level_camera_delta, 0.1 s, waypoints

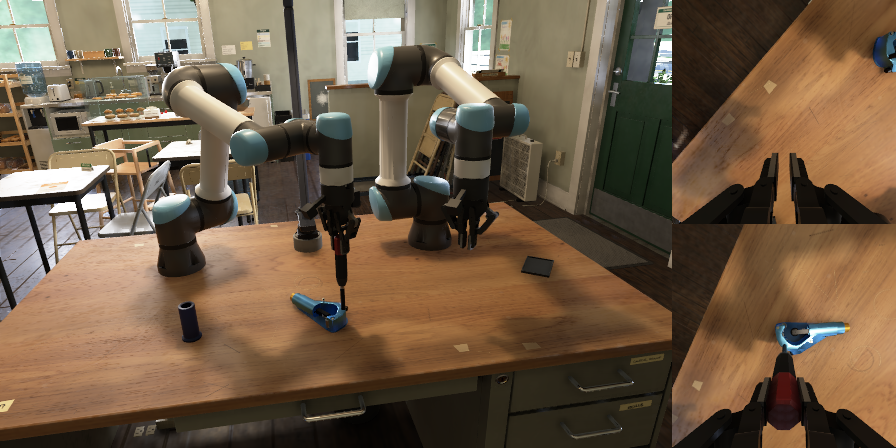R -10 439 998, 0 100 0, -62 0 79, 27. L 284 428 969, 0 100 -1, -79 1 62, 12. Camera 659, -2 37 93, 100 4 0

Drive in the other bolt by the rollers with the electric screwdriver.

R500498500500500500473 L500500500500501500500
